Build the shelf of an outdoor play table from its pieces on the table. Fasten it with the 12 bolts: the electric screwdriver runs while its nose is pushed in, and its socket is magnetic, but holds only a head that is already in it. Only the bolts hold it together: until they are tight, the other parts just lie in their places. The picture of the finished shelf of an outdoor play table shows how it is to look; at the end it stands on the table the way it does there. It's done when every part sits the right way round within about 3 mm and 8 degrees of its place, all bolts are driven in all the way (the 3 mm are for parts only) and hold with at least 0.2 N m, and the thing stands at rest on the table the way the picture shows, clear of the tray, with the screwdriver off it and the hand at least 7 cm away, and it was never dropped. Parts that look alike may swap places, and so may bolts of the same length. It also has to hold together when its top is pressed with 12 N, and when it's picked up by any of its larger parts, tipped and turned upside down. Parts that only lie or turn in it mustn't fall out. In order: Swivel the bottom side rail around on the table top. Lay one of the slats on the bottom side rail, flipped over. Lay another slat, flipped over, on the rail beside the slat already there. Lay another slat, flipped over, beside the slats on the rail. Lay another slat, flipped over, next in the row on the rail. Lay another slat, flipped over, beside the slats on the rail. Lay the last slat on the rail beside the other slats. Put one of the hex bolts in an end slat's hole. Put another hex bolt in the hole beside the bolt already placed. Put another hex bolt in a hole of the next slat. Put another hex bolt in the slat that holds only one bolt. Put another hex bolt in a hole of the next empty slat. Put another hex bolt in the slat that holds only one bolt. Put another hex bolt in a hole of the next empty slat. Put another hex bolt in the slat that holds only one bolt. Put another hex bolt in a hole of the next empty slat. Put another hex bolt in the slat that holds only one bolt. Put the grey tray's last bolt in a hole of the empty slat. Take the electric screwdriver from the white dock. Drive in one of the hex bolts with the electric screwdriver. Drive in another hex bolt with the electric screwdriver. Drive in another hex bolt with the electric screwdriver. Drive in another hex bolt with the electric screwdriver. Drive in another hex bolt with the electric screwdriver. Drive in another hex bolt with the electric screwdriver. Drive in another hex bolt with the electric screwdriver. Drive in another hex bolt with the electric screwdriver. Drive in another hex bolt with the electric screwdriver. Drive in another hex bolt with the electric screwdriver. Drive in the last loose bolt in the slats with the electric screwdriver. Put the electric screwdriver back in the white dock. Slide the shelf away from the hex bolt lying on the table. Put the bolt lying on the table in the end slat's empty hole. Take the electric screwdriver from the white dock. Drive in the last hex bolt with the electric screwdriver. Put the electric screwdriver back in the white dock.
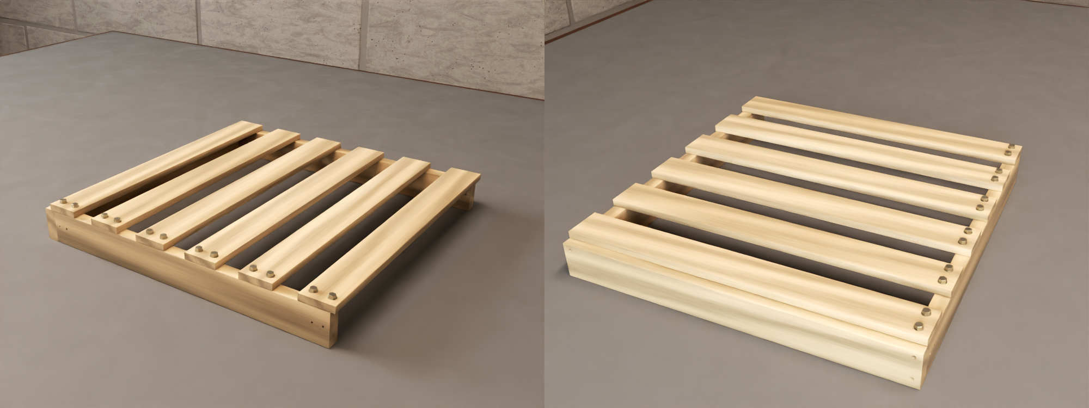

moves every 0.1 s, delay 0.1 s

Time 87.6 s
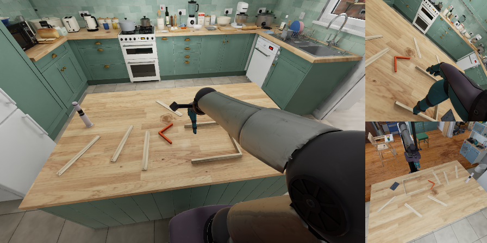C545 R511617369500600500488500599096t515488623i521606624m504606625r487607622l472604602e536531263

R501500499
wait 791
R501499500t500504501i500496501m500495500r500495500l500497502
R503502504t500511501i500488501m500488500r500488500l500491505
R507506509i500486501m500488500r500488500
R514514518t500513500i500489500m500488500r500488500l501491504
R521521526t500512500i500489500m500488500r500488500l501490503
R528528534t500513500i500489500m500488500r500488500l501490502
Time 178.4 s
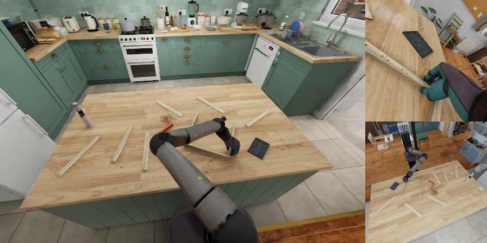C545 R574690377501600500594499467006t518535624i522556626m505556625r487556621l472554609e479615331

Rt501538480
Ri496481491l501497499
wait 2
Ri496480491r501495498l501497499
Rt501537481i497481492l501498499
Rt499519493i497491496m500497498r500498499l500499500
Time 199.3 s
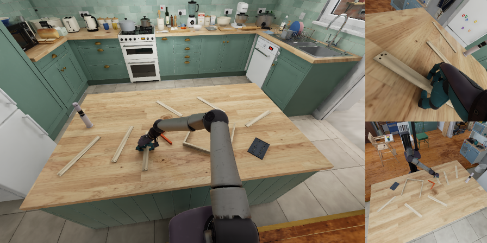C545 R440698379500600500401500487018t517523607i517569608m506543574r490540566l479539559e532599349

Rt499496500i500495500
Rt500502499i501497499
Rt501507498i501495497m500500497r500500497l500500498
Rt501513497i501492496l501500497
Rm500500497r500500497
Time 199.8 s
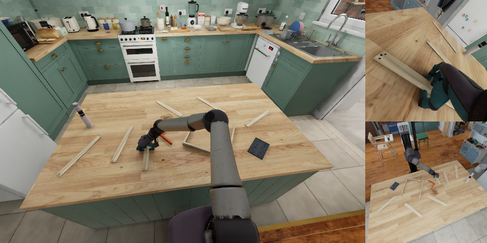C545 R440698379501600500401501487016t517524606i517567607m506543572r490540564l479539558e532599349

Rt501511496i502489496m500500497r500500497l501501497
Rm500500497
Rm500500497r500500497l500500498
Rm500500497r500500497l500500498
Rm500500497l500500498
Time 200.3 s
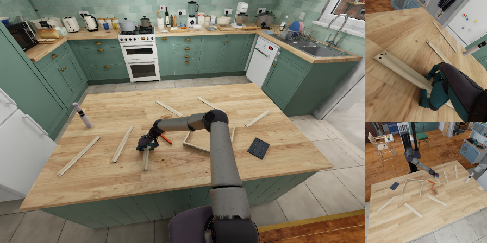C545 R440698379501600500401501487016t517524607i518567608m506543568r491540560l479540554e532599349

Rm500500497r500501498l500501498
Rr499501498l500501498
Rm500501498
Rr499501499l500501499
Rm500501499
Rm500501499r500502499
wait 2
R500499499
R500495499
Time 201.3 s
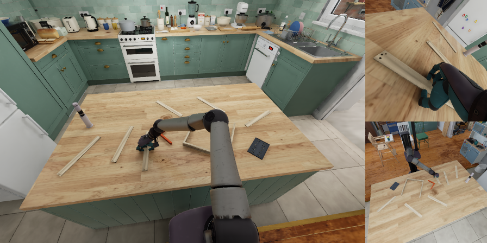C545 R440698379500600500401500487017t517524607i518567608m506545563r490543556l478541551e532599349

R500488499
R501478500
R503470501500501501500
R507467502500503501500
R513469505500506500500
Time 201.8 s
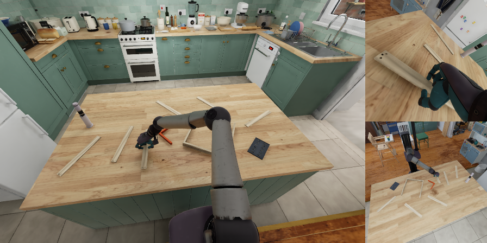C545 R440689379500600500401500489016t517525607i518567608m506545563r490543556l478541551e534593347

R523476511500511500500
R532484516500515500500
R540490519500519500500
R544493521500521500500
R546494522500523500500
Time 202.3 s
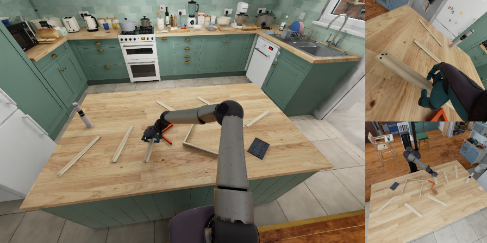C545 R454682386500600500401500512016t517525607i518567608m506545563r490543556l478541551e543583343

R546494523500523500500
R546494523500523500500
R546495523501522500500
R546495522501523500500
R547495521500523500500
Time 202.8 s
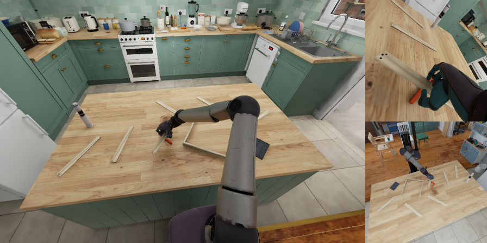C545 R474680397500600500411500546016t517525607i518567608m506545563r490543556l478541551e551574338

R547494522500523500500
R547495523500522499500
R546495523500522499500
R546495522500523499500
R546495522500523500500
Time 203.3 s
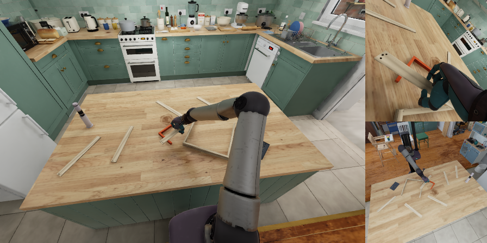C545 R492678406500600500430500571016t517525607i518567608m506545563r490543556l478541551e552569334

R546495522501523500500
R546495522501523500500
R546495522501522499500
R546495523500522499500
R546495523500523500500
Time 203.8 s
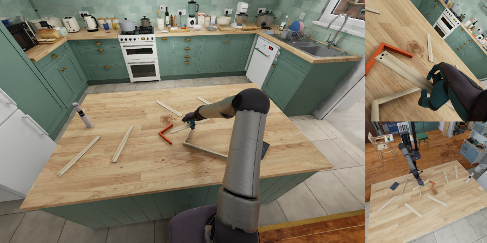C545 R513676416500600500459500591016t517525607i518567608m506545563r490543556l478541551e549565331

R545495523500523500500
R545495523500523500500
R545494523500523499500
R546494523501523499500
R546495522501523499500
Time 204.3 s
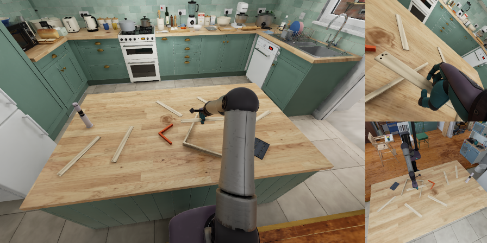C545 R533674427500600500493500600016t517525607i518567608m506545563r490543556l478541551e542565333

R545497521500522499500
R543499520500521499500
R538502518500519499500
R529508513501514500500
R520513508501510500500
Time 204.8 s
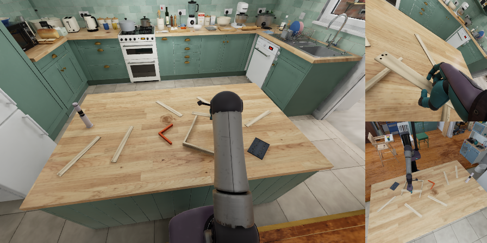C545 R552675437500600500527500596016t517525607i518567608m506545563r490543556l478541551e533573338

R511515504
R504512501
hold
R500502499
hold
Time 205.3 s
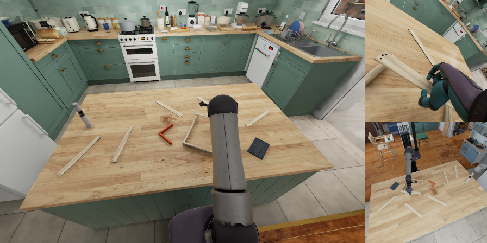C545 R555679439500600500531500595016t517525607i518567608m506545563r490543556l478541551e532577340

hold
hold
hold
hold
hold
hold
Ri502488495
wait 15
R500502499
R500506499500500501500
R500512499500499502500
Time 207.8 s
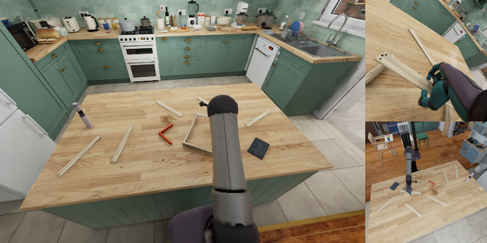C545 R555679439500600500531500595016t517525607i518567608m506545563r490543556l478541551e532577341

R500516499
R500517499501499502500
R500516499
R501514499
R500510499
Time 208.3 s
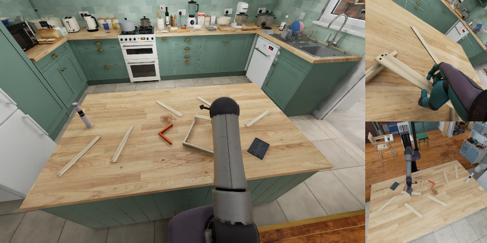C545 R555686439498600501530500595016t517525607i518567608m506545563r490543556l478541551e535581342

R500507499
R500504499
hold
hold
hold
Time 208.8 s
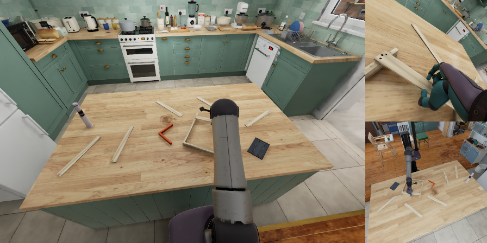C545 R555689439497600501530500595017t517525607i518568608m506545563r490543556l478541551e536583344

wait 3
Rt500507498i501492497
Rt500502499i500498499
Rt500498500i500501500
Rt500496500i500504500
Rt499493501i499508500m500500501r500500501l500500501
Rt498492500i499509500m500499505r500497503
Rt499497500i499505500m500499506r500498506l501498505
Rm500500506r500499504l500499503
R500499499m500500506r500500503l501497504
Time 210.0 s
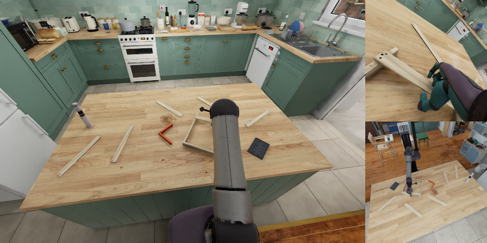C545 R555690439497600501530500595029t516517607i517577608m506544567r490541559l478541553e536583343

Ri500499500m500500505r500500502l501498503
Rm500499504r500500502l501499503
Rr500500502
Rm500500501r500500502
Rr500500502l500501501
hold
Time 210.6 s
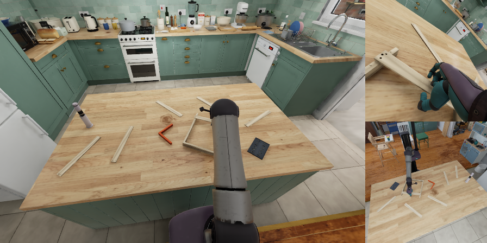C545 R555690439497600501530500595027t516518607i517576608m506544574r490541565l479539559e535583343

Rr500500501
Rl500500501
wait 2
R500497499
R500493499
R500487499
R500483499
R500480499
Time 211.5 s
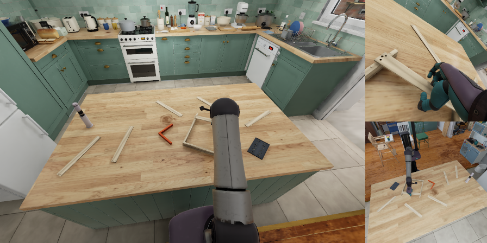C545 R555686439497600501530500595027t516518607i517576608m506544574r490541566l479539560e535580342

R500479499
R500482499
R500487499
hold
hold
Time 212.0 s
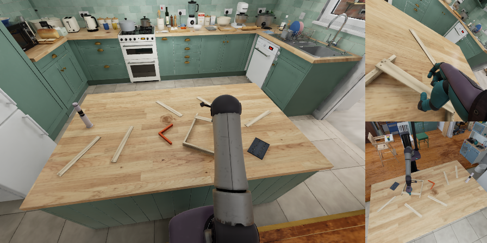C545 R555680439497600501530500595027t516518607i517576608m506544574r490541566l479539560e535576341

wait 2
R500499499
hold
Ri499501501
Rt501497506i499505508
Rt503488514i498516515
Rt500478516i499524514
Rt497476509i500519507
Rt497483502
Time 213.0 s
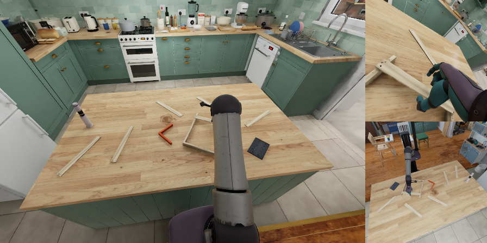C545 R555680439497600501530500595048t518506621i514594624m506544574r490541566l479539560e535576340

Ri501505499
Rt500496499
Rt500498500
hold
R503499498t500515502i500491502
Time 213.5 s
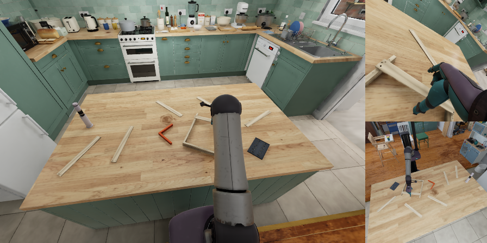C545 R555680439497600501530500595072t515487623i515606624m506544574r490541566l479539560e535576340

R508499496t500517502i500488502
R517499493t500515501i500488501
R529500489t500510500i500488500
R542500485500501499500t500511500i500489500
R551501482t500511500i500488500
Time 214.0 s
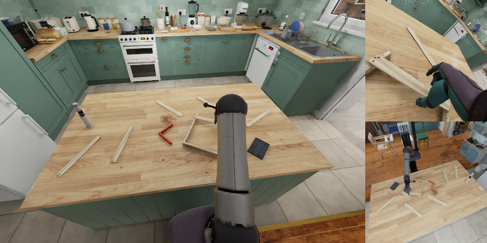C545 R562680436498600501530500595044t515507625i515588626m506544574r490541566l479539560e539575340

R553502480499501499500t500504500i500495500
R552502481499501499500t500502500i500495500
R545502483t500501500i500497500
R534501488500501499500
R522500492t500506499i500492499m500500499l500500499
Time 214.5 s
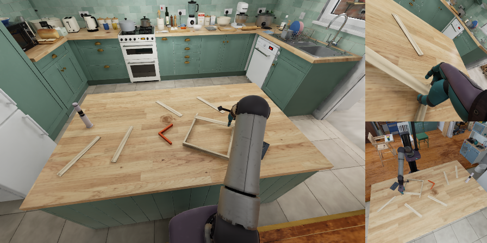C545 R585681428499600500532500595031t515515625i515578626m506544574r490541566l479539560e557574336

Rt501517497i501482497m500500497r500500497l500500497
Rt500500499i500501500m500499500r500499500l501500500
Rm500500501r500500501l500500501
Rt499491501r500500502
hold
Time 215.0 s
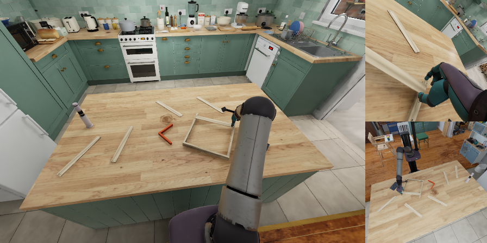C545 R588681428500600500532500595027t515518624i515576625m506543574r490540566l479539560e558574335

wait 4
R500500499
R500502498
R500505498
R500508499
R500510499
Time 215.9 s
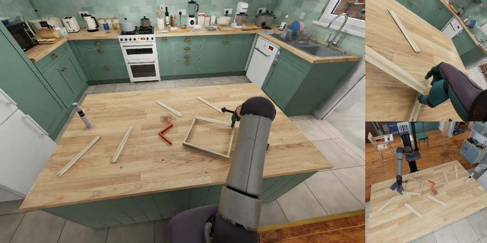C545 R588682427500600500532500595029t515516624i515577625m506544574r490540566l478539560e559575335

R500510500
R500508499
R500506499
hold
hold
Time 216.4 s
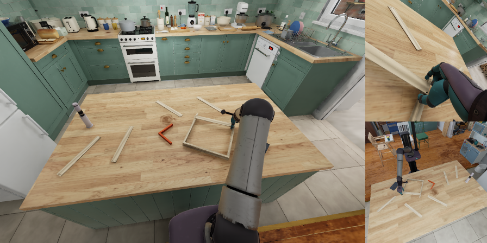C545 R588686427500600500532500595029t515516624i515577625m506544574r490540566l478539560e559577337

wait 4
Rt500505500i500497500
Rt500506500i500495500
hold
Rt500504500i500495500
Rt500503500i500495500
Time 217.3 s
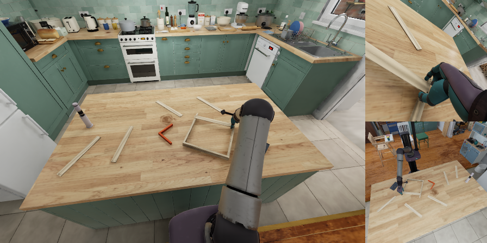C545 R588686427500600500532500595020t515522624i515572625m506544574r490540566l478539560e559577337

Rt500503500i500495500
Rt500504500i500495500
Rt500499500i500499500
Rt500504499i500495499m500500499r500500499l500500499
Rt501507498i501492498m500500497r500500497l501500497
hold
Rt501508499i501492498m500500497r500500497l501501497
Rt500508499m500500497r500500497l501500497
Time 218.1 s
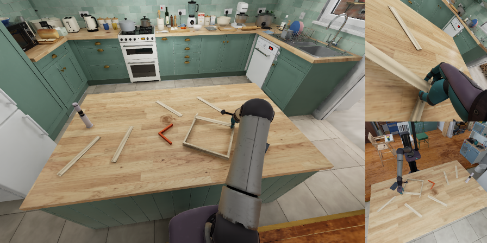C545 R588686427500600500532500595016t515524624i516568625m506544571r490540563l479539557e559577337

Rm500500497l500500498
Rm500500497r500500497l500500498
Rm500500497l500500498
Rm500500497r500501497l500501498
Rm500500497
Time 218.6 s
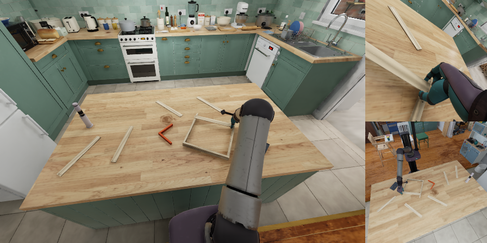C545 R588686427500600500532500595016t515524624i516567625m506544567r490540560l479540554e559577337

R499498499m500501498l500501499
R499495499m500501498r500501499l500501499
R499489500500500501500
R499479500501500502500r499501499
R497468500501500503500r499501499
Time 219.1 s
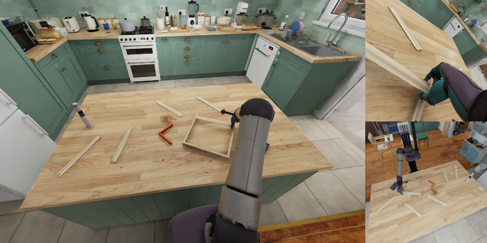C545 R587685427500600500532500595017t515524624i515567625m507545563r490542557l479541552e559577336

R495457500502500504500
R491451501502500505500
R488447503502500506500
R484445505502500506500
R480446506502500506500
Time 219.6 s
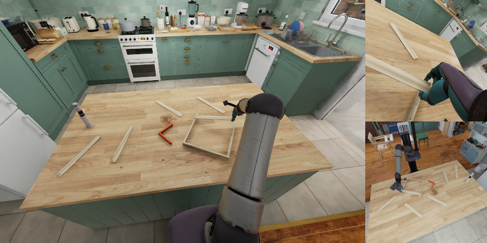C545 R584665429492600503532500595017t515524624i515567625m507545563r490542557l478541552e559565328

R476447507502500506500
R473449508502499506500
R470451510502499506500
R467453511502500506500
R463456512502500506500
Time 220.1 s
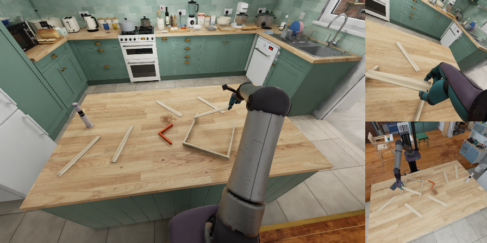C545 R572642433483598506532500595017t515524624i515567625m507545563r490542557l478541552e554557323

R460459512502500506500
R458463513502500506500
R456466515502500506500
R453471516502500506500
R451475516502500507500
